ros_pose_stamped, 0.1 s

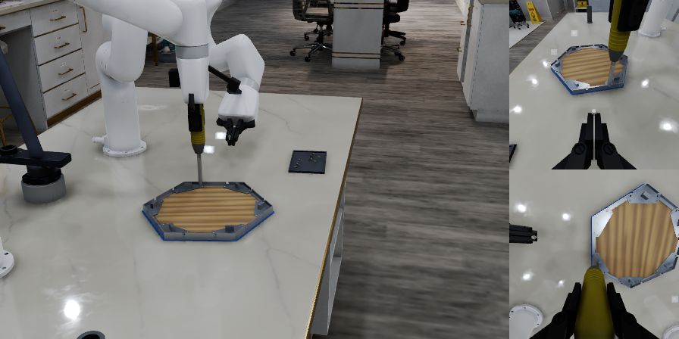R 365 111 184, 1 -1 -100, 18 -98 1, 34. L 411 256 93, 0 -85 -52, -100 1 0, 2. Camera 814 -1153 620, -22 89 -39, 97 23 -2
right_pose: {position: {x: 0.3655, y: 0.1107, z: 0.1844}, orientation: {x: 0.996, y: 0.090, z: 0.004, w: 0.003}}
right_gripper: {position: 0.0340}
left_pose: {position: {x: 0.4113, y: 0.2561, z: 0.0932}, orientation: {x: 0.614, y: -0.618, z: 0.346, w: 0.347}}
left_gripper: {position: 0.0018}

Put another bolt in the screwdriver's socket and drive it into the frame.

right_pose: {position: {x: 0.3644, y: 0.1116, z: 0.1865}, orientation: {x: 0.989, y: -0.146, z: -0.001, w: 0.001}}
right_gripper: {position: 0.0003}
left_pose: {position: {x: 0.4113, y: 0.2561, z: 0.0933}, orientation: {x: 0.614, y: -0.619, z: 0.346, w: 0.347}}
left_gripper: {position: 0.0005}
